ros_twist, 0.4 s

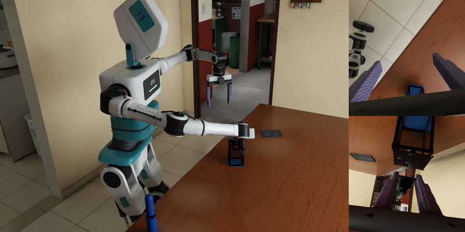R 547 88 916, -18 81 -55, -98 -22 0, 35. L 410 318 1000, 0 0 -100, 86 50 0, 109. Base. Camera 730 -1374 1700, -30 86 -41, 95 31 -5

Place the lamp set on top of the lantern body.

right_twist: {linear: {x: 0.006, y: -0.004, z: -0.004}, angular: {x: -0.03, y: -0.03, z: 0.00}}
right_gripper: {position: 0.025}
left_twist: {linear: {x: 0.000, y: 0.000, z: 0.000}, angular: {x: 0.00, y: 0.00, z: 0.00}}
left_gripper: {position: 0.109}
cmd_vel: {linear: {x: 0.000, y: 0.000}, angular: {z: 0.000}}
